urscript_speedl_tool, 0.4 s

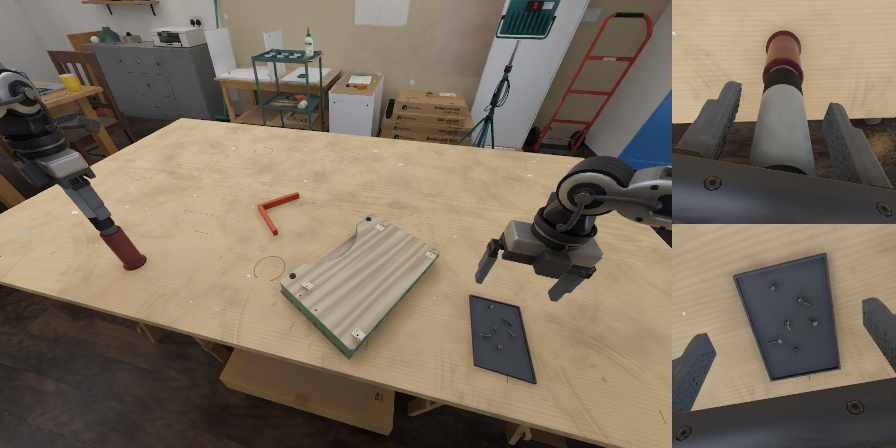R 323 389 272, 0 100 0, 95 0 -31, 110. L -484 318 404, 0 100 0, 88 0 -48, 62. Base. Head 4 42. Camera 489, 0 67 74, 100 0 0

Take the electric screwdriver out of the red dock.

speedl(in_tool([0.000, 0.000, 0.000, 0.00, 0.00, 0.00]), a=5) # right
rq_move(0) # right
speedl(in_tool([0.000, 0.000, 0.001, 0.00, 0.00, 0.00]), a=5) # left
rq_move(205) # left
set_base([0.000, 0.000, 0.000])
set_head([0.00, 0.00])
